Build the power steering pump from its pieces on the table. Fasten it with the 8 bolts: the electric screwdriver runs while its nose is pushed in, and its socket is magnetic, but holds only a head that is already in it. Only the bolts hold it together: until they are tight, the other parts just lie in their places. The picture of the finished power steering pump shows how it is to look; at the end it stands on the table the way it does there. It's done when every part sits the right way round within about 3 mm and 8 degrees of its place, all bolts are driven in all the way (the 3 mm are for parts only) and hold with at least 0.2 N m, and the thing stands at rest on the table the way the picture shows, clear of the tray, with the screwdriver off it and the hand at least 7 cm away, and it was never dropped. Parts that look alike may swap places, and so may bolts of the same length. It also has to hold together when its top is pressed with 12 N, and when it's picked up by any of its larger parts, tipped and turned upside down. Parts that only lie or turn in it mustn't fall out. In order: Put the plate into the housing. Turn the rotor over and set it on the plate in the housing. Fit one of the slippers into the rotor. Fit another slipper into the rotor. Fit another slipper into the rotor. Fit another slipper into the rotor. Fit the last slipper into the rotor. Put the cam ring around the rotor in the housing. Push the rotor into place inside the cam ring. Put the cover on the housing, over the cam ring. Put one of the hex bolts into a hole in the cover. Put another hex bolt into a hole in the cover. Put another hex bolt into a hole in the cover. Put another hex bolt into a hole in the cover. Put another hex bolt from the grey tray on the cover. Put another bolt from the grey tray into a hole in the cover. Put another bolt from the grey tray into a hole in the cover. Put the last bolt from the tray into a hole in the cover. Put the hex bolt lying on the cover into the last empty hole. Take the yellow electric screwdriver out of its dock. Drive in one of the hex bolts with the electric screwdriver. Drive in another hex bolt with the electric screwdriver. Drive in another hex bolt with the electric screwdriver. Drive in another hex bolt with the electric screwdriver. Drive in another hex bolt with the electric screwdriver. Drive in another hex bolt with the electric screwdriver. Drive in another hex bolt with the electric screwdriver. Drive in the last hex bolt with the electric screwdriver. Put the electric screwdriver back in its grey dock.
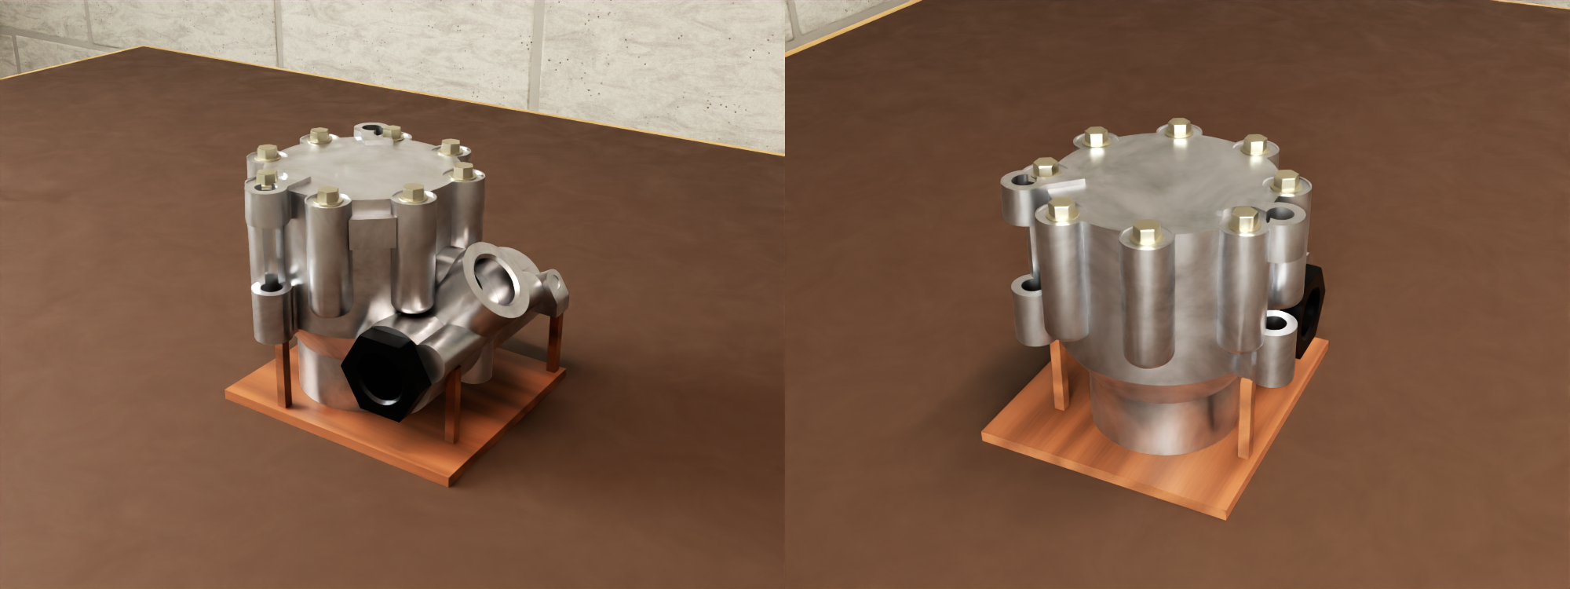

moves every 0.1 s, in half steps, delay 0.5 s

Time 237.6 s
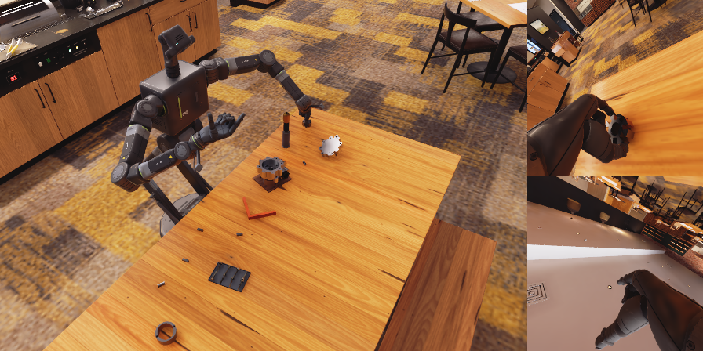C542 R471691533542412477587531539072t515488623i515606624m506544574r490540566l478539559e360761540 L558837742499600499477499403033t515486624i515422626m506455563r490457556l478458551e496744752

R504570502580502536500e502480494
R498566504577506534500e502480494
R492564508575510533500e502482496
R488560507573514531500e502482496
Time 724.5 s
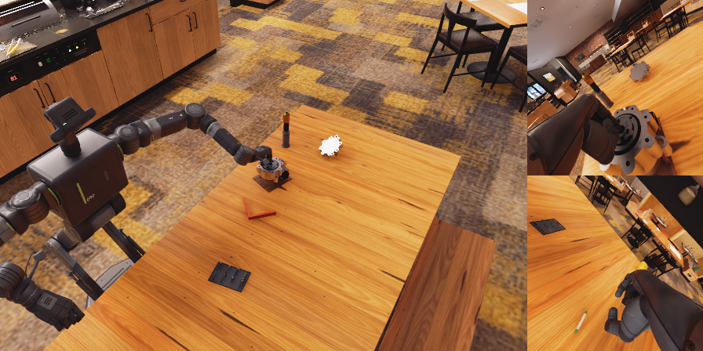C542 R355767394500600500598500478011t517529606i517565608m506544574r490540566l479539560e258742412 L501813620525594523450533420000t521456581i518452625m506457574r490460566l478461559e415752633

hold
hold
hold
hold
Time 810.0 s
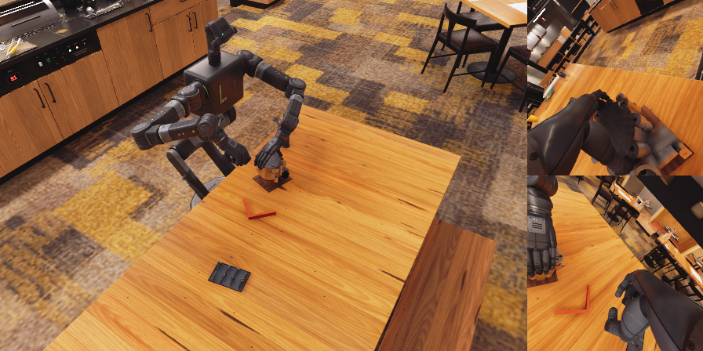C542 R469767566500600500597500477011t517529606i517565608m506544574r490540566l479539560e372742584 L502811622504600492587500549096t514512621i521375610m504387623r488382615l471386595e536763710

L498452502l500499499
L498468502t500501499
L500486502l500499499
hold
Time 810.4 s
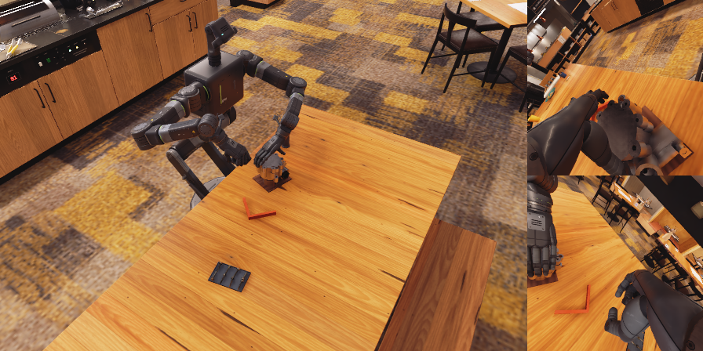C542 R469767566500600500597500477011t517529606i517565608m506544574r490540566l479539560e372742584 L502807622504600492587500549096t516534609i521371607m504371610r488370605l470377586e537760710

hold
Li500500501
hold
hold
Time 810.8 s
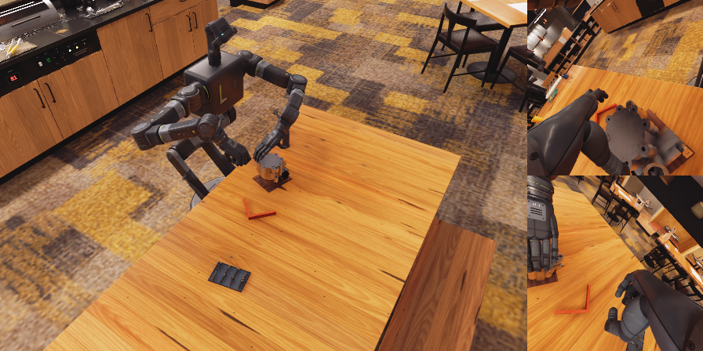C542 R469767566500600500597500477011t517529606i517565608m506544574r490540566l479539560e372742584 L502800622504600492587500549096t515535607i521371607m504371609r488370605l470376585e537757710

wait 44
Li500501500
Lt500497503i499504504m499511504r500504502
Lt502491509i497512510m499544506r499529510l501511511
Lt499483513i495517513m501574484r500573496l504548521
Lt499481512i496519511m502567465r502579469l508578500
Lt500486507m499537463r504551452l507567466
Lt501493503m500512480r502517466l504533458
Ll502507477
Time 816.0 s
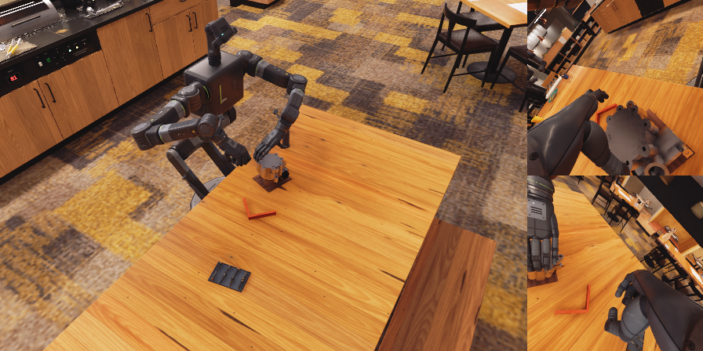C542 R469767566500600500597500477011t517529606i517565608m506544574r490540566l479539560e372742584 L502800622504600492587500549096t515534609i520373610m504379612r488374607l470376585e537757710

Lt500499500m501501497l501500492
Lm501500498r500500499l501500496
Lt500498501i499500500
Lt501479502i499514503
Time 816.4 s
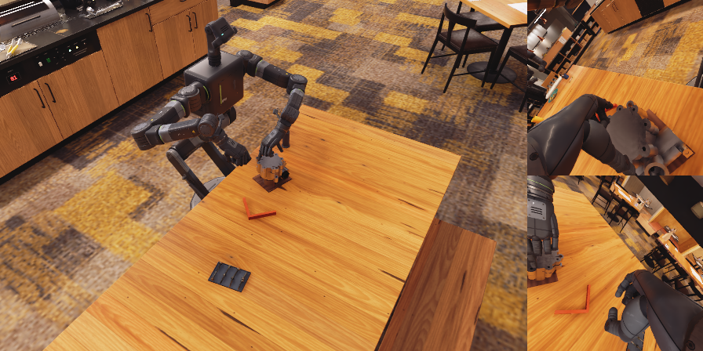C542 R469767566500600500597500477011t517529606i517565608m506544574r490540566l479539560e372742584 L502800622504600492587500549073t515514623i516396624m505455579r490459573l478460576e537757710

Lt503455489i500535504l500500499
Lt505451467i502545500
Lt504468458i502534498l499500500
Lt502489472i501516497
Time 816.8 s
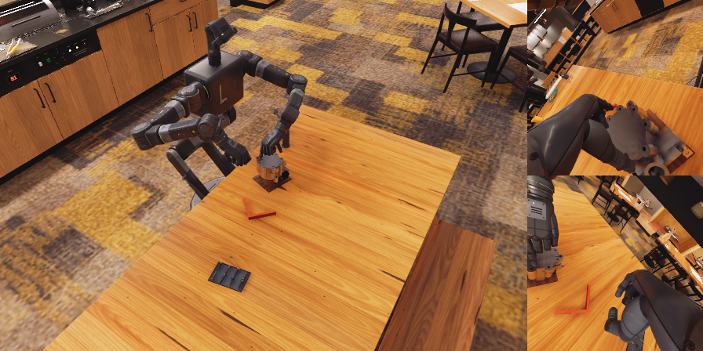C542 R469767566500600500597500477011t517529606i517565608m506544574r490540566l479539560e372742584 L502800622504600492587500549070t515512623i515398625m506457574r490460567l479461561e537757710

Lt501499488i500505499
Lt500500494i501504499
Li501504499
Li501504499
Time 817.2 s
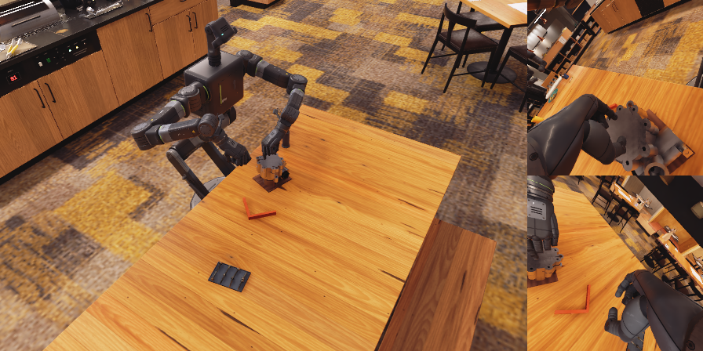C542 R469767566500600500597500477011t517529606i517565608m506544574r490540566l479539560e372742584 L502800622504600492587500549000t520460603i516438628m506456574r490460566l479461560e537757710

hold
hold
hold
hold
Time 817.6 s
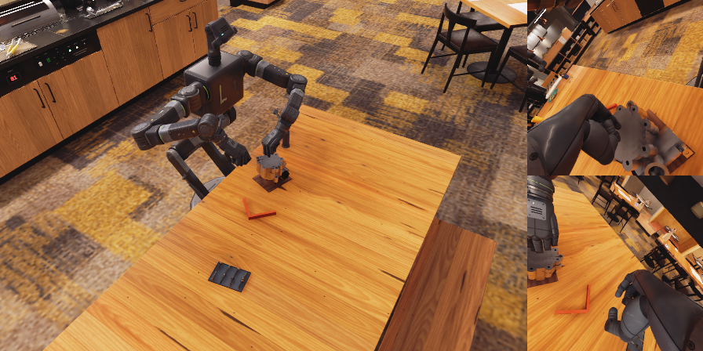C542 R469767566500600500597500477011t517529606i517565608m506544574r490540566l479539560e372742584 L502800622504600492587500549000t521456582i517449626m506456574r490460566l478461560e537757710

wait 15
L500492504
L502470504
L502452506498496502500
L502454510496486506500e515478519
L503472514492476508500
L505490516490468510500
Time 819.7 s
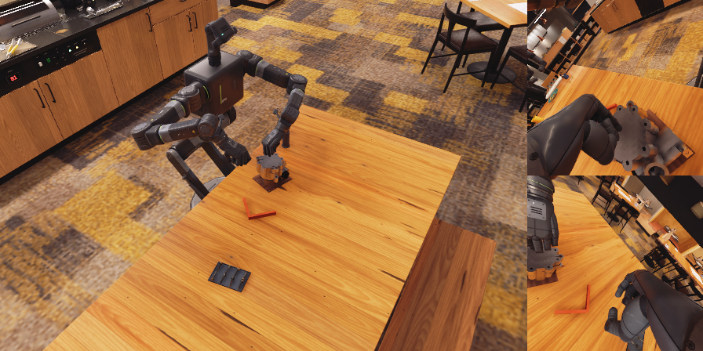C542 R469767566500600500597500477011t517529606i517565608m506544574r490540566l479539560e372742584 L502800622504600492587500549000t521456580i518452625m506456574r490460566l478461560e537757710

L505500518487464511500
L503506518487462511500
L503506518485464511500
L503506518487464511500
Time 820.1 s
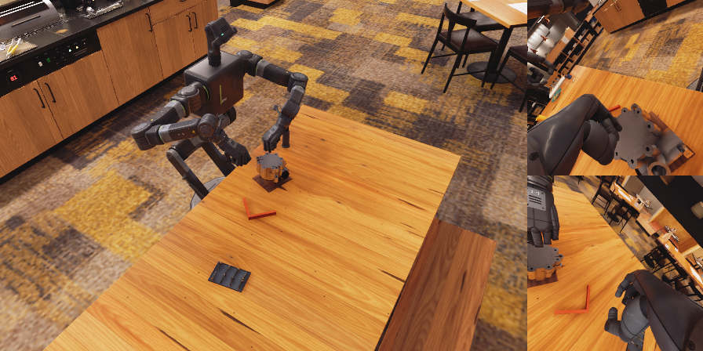C542 R469767566500600500597500477011t517529606i517565608m506544574r490540566l479539560e372742584 L502793623502600491584503554000t521456580i518452625m506456574r490460566l478461560e540754714

L505506520487464511500
L505504518487464511500e514504547
L505504518487464511500
L505506518487464511500
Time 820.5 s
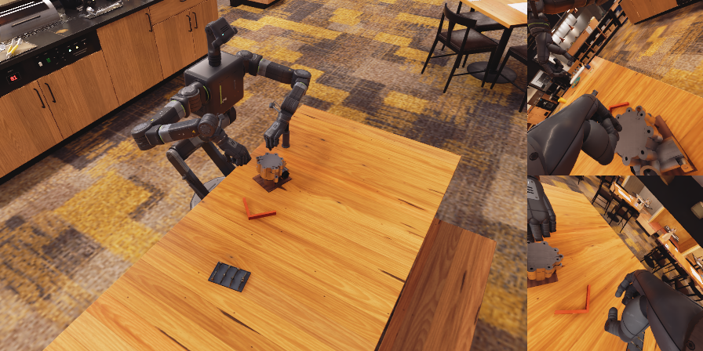C542 R469767566500600500597500477011t517529606i517565608m506544574r490540566l479539560e372742584 L503793626499599483568513572000t521456580i518452625m506456574r490460566l478461560e545757724

L503506518487464511500
L501508518487464511500
L501506518487462511500
L503506518485462511500
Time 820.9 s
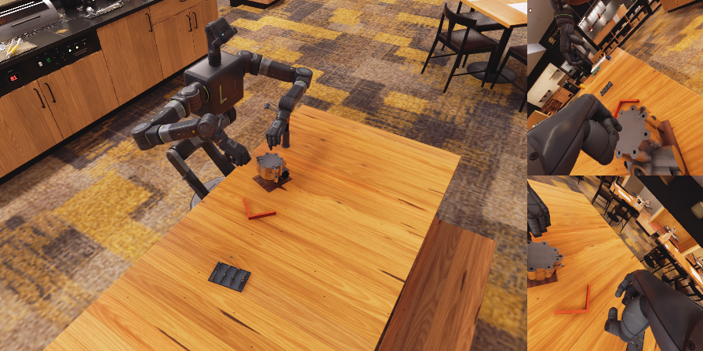C542 R469767566500600500597500477011t517529606i517565608m506544574r490540566l479539560e372742584 L504795628496596474548525584000t521456580i518452625m506456574r490460566l478461560e547758734

L503504516485462511500
L503506516487464511500
L503506518487464511500
L505506518487464511500
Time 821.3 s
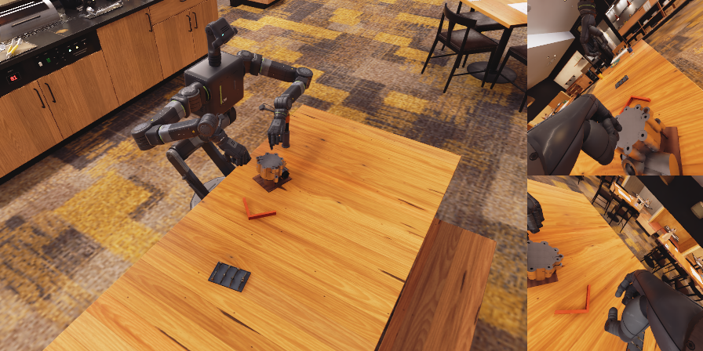C542 R469767566500600500597500477011t517529606i517565608m506544574r490540566l479539560e372742584 L504796631497594465524535591000t521456580i518452625m506456574r490460566l478461560e546767741

L503506518487462511500
L503504516488464509500
L503506514488464509500
L505506514488468509500e462548504
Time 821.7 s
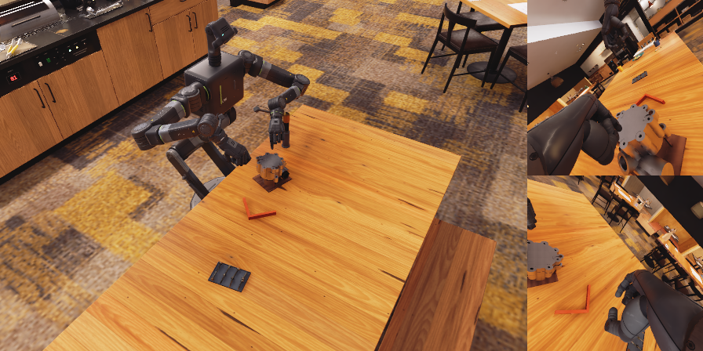C542 R469767566500600500597500477011t517529606i517565608m506544574r490540566l479539560e372742584 L505797634499590456498544590000t521456580i518452625m506456574r490460566l478461560e541781746

L503512514490472508500
L502524510494482504500
L500532504498492502500
L500526502
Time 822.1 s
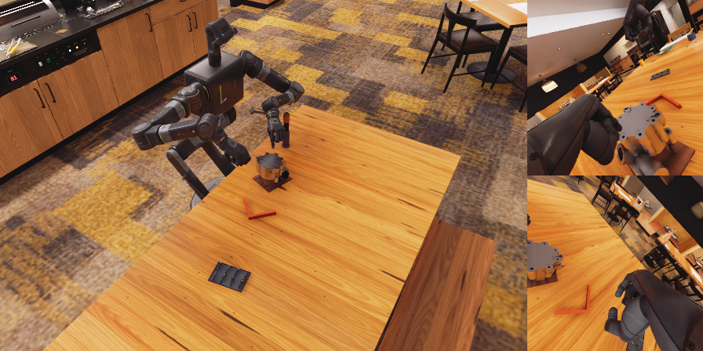C542 R469767566500600500597500477011t517529606i517565608m506544574r490540566l479539560e372742584 L506798636504586449473550582000t521456580i518452625m506456574r490460566l478461560e534794748

hold
hold
hold
hold
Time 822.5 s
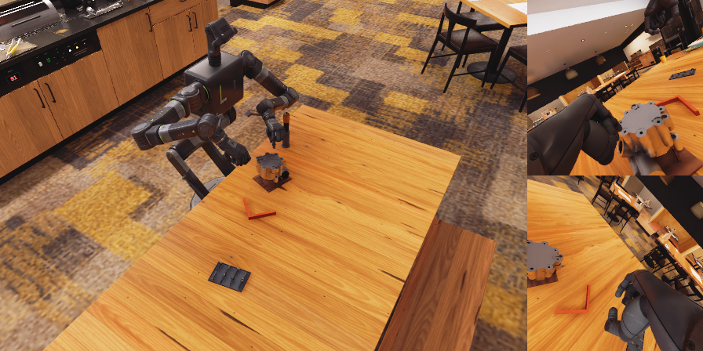C542 R469767566500600500597500477011t517529606i517565608m506544574r490540566l479539560e372742584 L507802638509583445457553573000t521456580i518452625m506456574r490460566l478461560e527801750

hold
hold
hold
hold
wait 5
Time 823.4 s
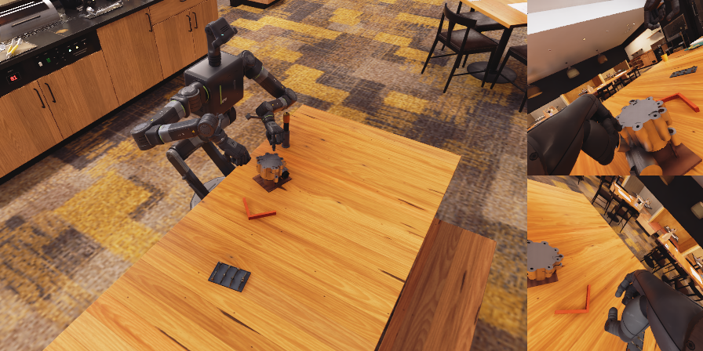C542 R469767566500600500597500477011t517529606i517565608m506544574r490540566l479539560e372742584 L507804638509583445457553573000t521456580i518452625m506456574r490460566l478461560e527801751

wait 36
L502510502
L500526502
L500536502
L500534502500498502500e490510510
L502528502
L500522502
L500512502
L500504502
hold
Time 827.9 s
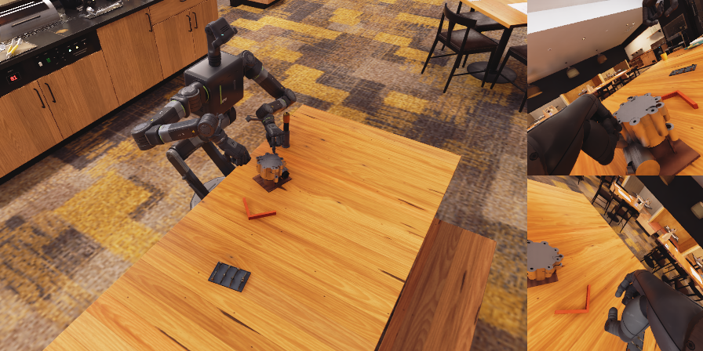C542 R469767566500600500597500477011t517529606i517565608m506544574r490540566l479539560e372742584 L506809638509583445457553573000t521456580i518452625m506456574r490460566l478461560e525803753

hold
hold
hold
hold
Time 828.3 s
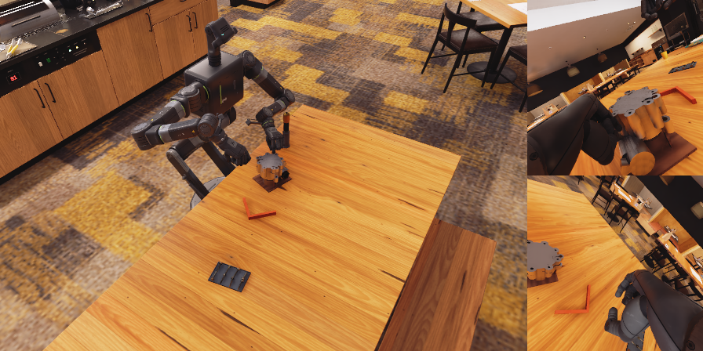C542 R469767566500600500597500477011t517529606i517565608m506544574r490540566l479539560e372742584 L506813638509583445456552573000t521456580i518452625m506456574r490460566l478461560e524804754

L502498500
L504498498
L504498496
hold
L502500498
L502500498
L502500496
L502498496
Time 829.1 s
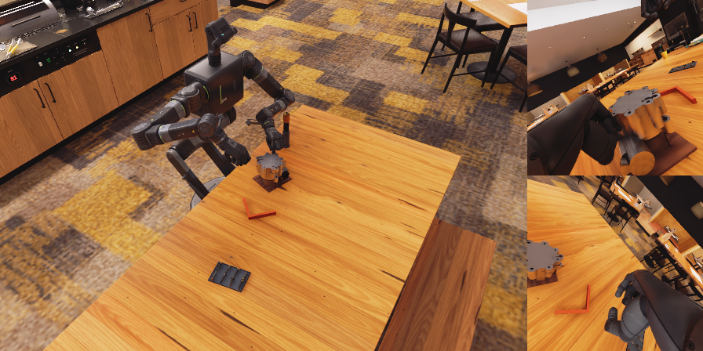C542 R469767566500600500597500477011t517529606i517565608m506544574r490540566l479539560e372742584 L507813638509583445456552573000t521456580i518452625m506456574r490460566l478461560e524804753

L502498496
L504500496i499498500
L504500496
L504500496
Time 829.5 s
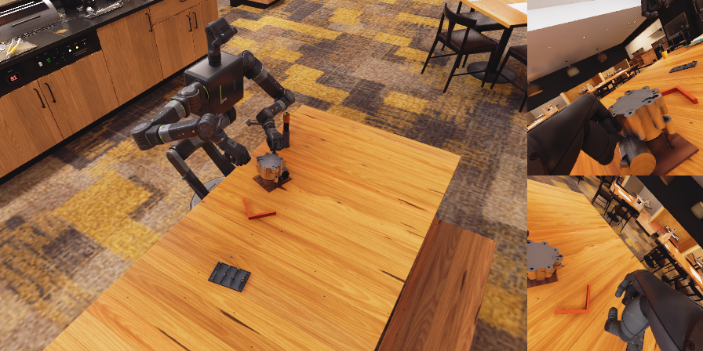C542 R469767566500600500597500477011t517529606i517565608m506544574r490540566l479539560e372742584 L507813637509583445456552573000t521456580i518452625m506456574r490460566l478461560e524804753

L504500496i499494502
L504500496
L506500496500502500500i499497501
L506500496i499495502
